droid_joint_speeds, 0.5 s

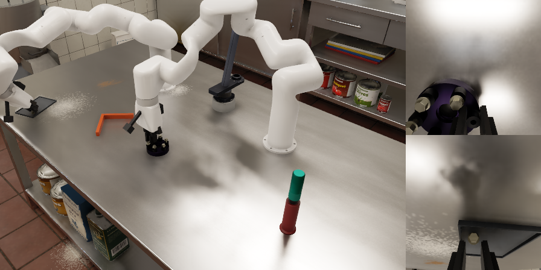R joints -20 63 14 52 -30 97 -32, 602 -540 41, -54 -21 -82, 43 -90 -5, 19. L joints 115 61 -79 120 69 67 2, 397 -13 45, 0 0 -100, 0 -100 0, 16. Camera 1080 887 861, -59 -55 -59, -68 73 0

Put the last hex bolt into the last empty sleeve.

[0.00, 0.02, 0.00, 0.00, 0.00, -0.02, 0.01, 1.00, -0.01, 0.00, 0.01, 0.00, 0.00, 0.00, 0.00, 0.66]
